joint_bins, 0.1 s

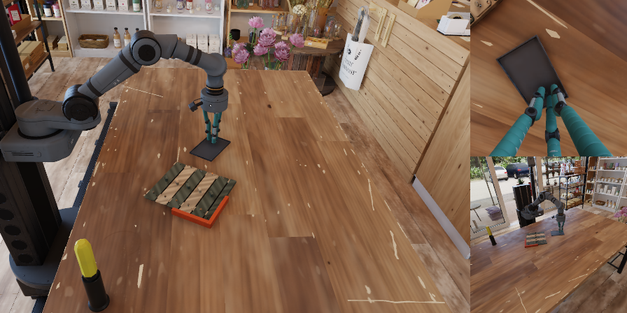R joints 7 -18 44 72 -22 76 -83, 655 68 21, 0 0 -100, -96 29 0, 16. Torso joints 585. Base. Camera 624 -1090 802, 9 80 -60, 100 -6 6

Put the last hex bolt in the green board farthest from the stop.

128 128 128 129 128 127 128 32 128 128 128 128
